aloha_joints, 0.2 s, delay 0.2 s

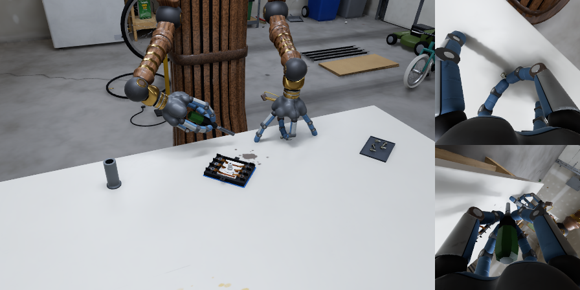R joints 25 -17 7 92 55 -99 -101, 371 -186 109, 16 83 -54, 32 47 82, 27, tips 0 -24 178, 24 -1 178, 0 23 178, -22 -1 179. L joints -20 -10 1 91 1 -81 8, 426 122 10, 0 -2 -100, -98 18 0, 0, tips 0 10 163, 116 0 177, 0 -9 163, -128 0 171. Torso joints 627. Base. Camera 1401 -572 745, -77 32 -56, 38 93 1
[-0.344, -0.176, 0.021, 1.593, 0.022, -1.413, 0.141, 0.00, 0.000, 0.010, 0.163, 0.116, 0.000, 0.177, 0.000, -0.009, 0.163, -0.128, 0.000, 0.171, 0.438, -0.291, 0.129, 1.605, 0.960, -1.735, -1.763, 0.14, 0.000, -0.024, 0.178, 0.024, -0.001, 0.178, 0.000, 0.023, 0.178, -0.022, -0.001, 0.179, 0.627, 0.000, 0.000, 0.000]

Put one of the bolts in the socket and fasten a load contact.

[-0.350, -0.173, 0.014, 1.584, 0.002, -1.410, 0.155, 0.03, 0.000, 0.013, 0.163, 0.115, 0.000, 0.177, 0.000, -0.014, 0.163, -0.126, 0.000, 0.173, 0.438, -0.292, 0.129, 1.608, 0.959, -1.737, -1.761, 0.06, -0.002, 0.005, 0.158, -0.009, -0.002, 0.158, -0.001, -0.012, 0.154, 0.016, -0.002, 0.153, 0.627, 0.000, 0.000, 0.000]
